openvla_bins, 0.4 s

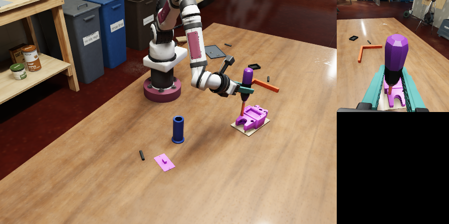R 281 -86 1092, 74 6 67, 55 51 -66, 32. Camera 1528, 0 -79 -61

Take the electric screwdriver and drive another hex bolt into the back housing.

128 128 128 128 128 127 160
